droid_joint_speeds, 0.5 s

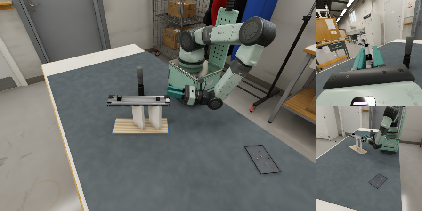R joints -90 64 -21 128 -61 78 -2, 280 133 995, 76 -64 16, -65 -76 4, 24. Camera 703 676 1482, -42 -64 -65, -84 55 0

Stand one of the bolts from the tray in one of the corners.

[0.18, -0.48, 0.02, 0.00, 0.18, -0.11, -0.27, 0.75]
